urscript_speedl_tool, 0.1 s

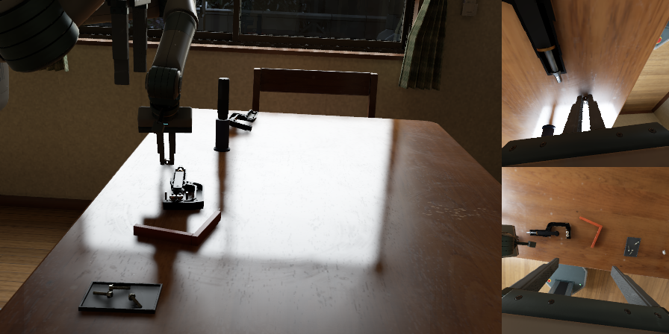R -210 182 1076, 0 100 0, -5 0 -100, 128. L -199 473 1469, -4 87 50, -100 1 -9, 13. Base. Camera 490, 1 31 95, 100 -4 0

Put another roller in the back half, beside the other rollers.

speedl(in_tool([0.000, 0.000, 0.000, 0.00, 0.00, 0.00]), a=5) # right
rq_move(0) # right
speedl(in_tool([-0.020, -0.003, -0.021, 0.00, 0.00, 0.00]), a=5) # left
rq_move(255) # left
set_base([0.000, 0.000, 0.00])
